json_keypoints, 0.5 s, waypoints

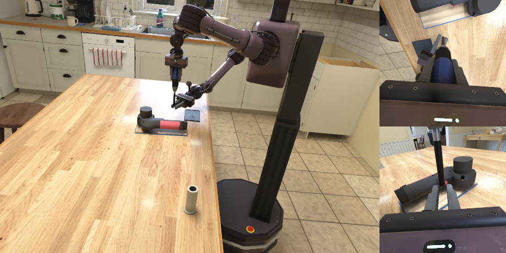R 499 64 94, 26 96 -13, 97 -26 0, 15. L 501 72 262, 1 -11 -99, 100 8 0, 32. Base. Camera -25 1327 725, 28 -83 -48, -93 -36 9
{"right": {"points": [467.7, -50.6, 109.3, 481.6, 68.8, 93.7, 515.7, 59.6, 93.6]}, "left": {"points": [499.5, 85.3, 381.3, 526.9, 73.9, 262.2, 474.9, 69.9, 262.0]}, "base": [0.0, 0.0, 0.000]}

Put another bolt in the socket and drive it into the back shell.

{"right": {"points": [467.7, -50.5, 109.6, 484.1, 68.3, 93.4, 513.4, 60.3, 93.3]}, "left": {"points": [499.7, 85.9, 388.2, 511.0, 73.4, 269.0, 491.1, 71.7, 268.9]}}
